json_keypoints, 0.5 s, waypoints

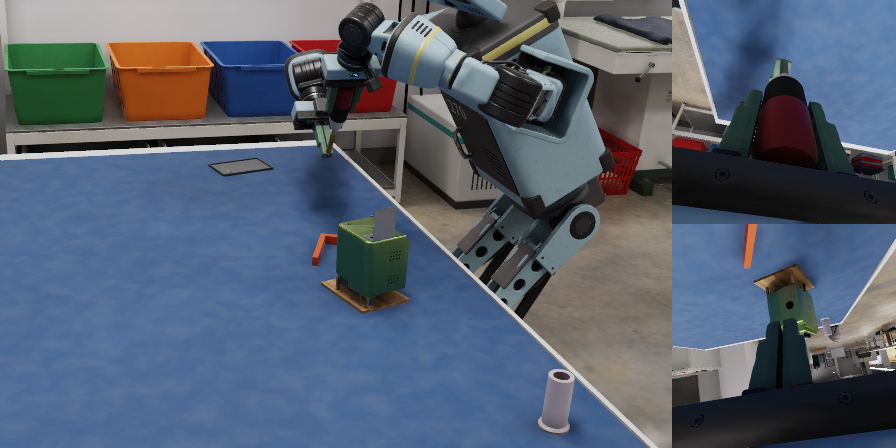R 519 155 193, 1 77 -64, -100 0 -1, 2. L 519 236 318, 0 -49 -87, 100 0 0, 37. Base. Camera 1120 2019 807, -30 -88 -37, -95 30 5
{"right": {"points": [517.7, 62.8, 269.9, 529.5, 154.5, 192.7, 507.6, 154.6, 192.5]}, "left": {"points": [519.1, 294.3, 422.5, 547.6, 235.9, 317.6, 490.2, 235.8, 317.8]}, "base": [0.0, 0.0, 0.000]}

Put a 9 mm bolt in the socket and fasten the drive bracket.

{"right": {"points": [517.2, 63.2, 269.4, 534.9, 155.3, 192.7, 501.0, 155.4, 192.5]}, "left": {"points": [518.7, 294.7, 422.4, 528.6, 235.2, 318.2, 508.3, 235.3, 318.2]}, "base": [0.0, -0.5, 0.000]}
